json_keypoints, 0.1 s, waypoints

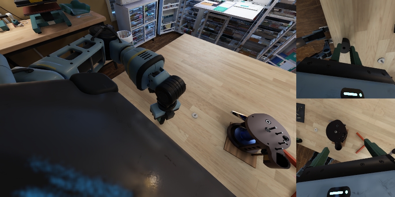R 525 -296 308, 31 21 -93, 57 -82 0, 110. L 363 130 50, 0 0 -100, 93 -38 0, 28. Base. Head 43 56. Camera 180 49 495, 40 38 -83, 69 -73 0
{"right": {"points": [488.6, -321.5, 419.6, 488.3, -242.6, 308.3, 562.5, -349.3, 308.3]}, "left": {"points": [363.3, 129.7, 170.2, 385.2, 120.7, 50.1, 340.9, 138.6, 50.2]}, "base": [0.0, 0.0, 0.000], "head": [0.758, 0.982]}

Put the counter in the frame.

{"right": {"points": [488.6, -323.3, 418.5, 488.0, -243.3, 308.0, 561.7, -350.4, 306.5]}, "left": {"points": [374.8, 120.0, 212.9, 383.8, 115.1, 92.9, 365.3, 125.0, 92.9]}, "base": [0.1, 0.7, 0.000], "head": [0.749, 0.980]}
